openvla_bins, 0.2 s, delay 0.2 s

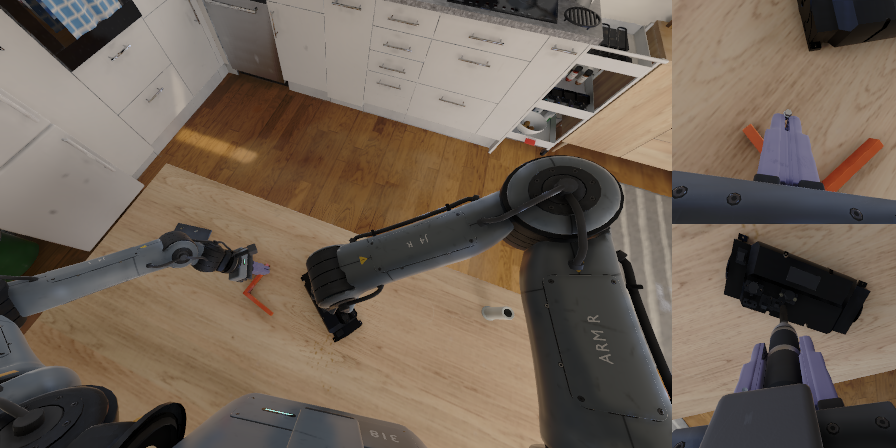R 5 197 611, 2 38 92, -87 -45 21, 30. L -249 161 779, 49 35 80, 14 88 -46, 2. Base. Head 10 68. Camera 856, 0 -38 -93

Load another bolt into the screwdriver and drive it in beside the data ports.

128 128 128 128 128 128 3 162 138 122 134 146 124 8 128 128 128 128 128
